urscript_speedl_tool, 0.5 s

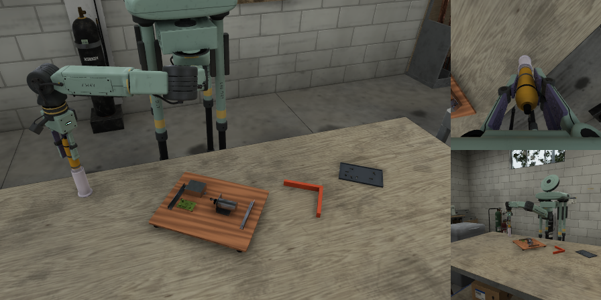R -493 603 842, -2 100 2, -84 -2 54, 29. Base. Camera 779, -1 58 81, 100 1 0

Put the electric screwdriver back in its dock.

speedl(in_tool([0.000, -0.001, 0.002, 0.01, 0.00, 0.00]), a=5)
rq_move(135)
set_base([0.000, 0.000, 0.000])
